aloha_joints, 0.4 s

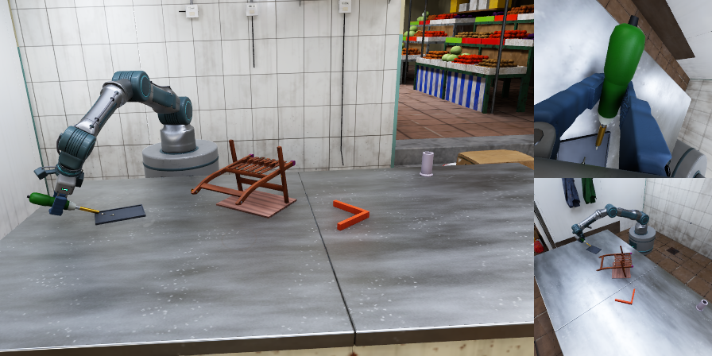R joints 12 62 50 -33 82 -109, 683 -273 60, -30 -50 -81, -88 -17 43, 25. Torso joints 55. Base. Camera 1924 324 534, -95 3 -32, 5 100 -3
[0.203, 1.089, 0.876, -0.584, 1.435, -1.910, 0.28, 0.055, 0.000, 0.000, 0.000]

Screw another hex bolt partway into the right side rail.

[0.199, 1.095, 0.884, -0.586, 1.421, -1.909, 0.00, 0.055, 0.000, 0.000, 0.000]
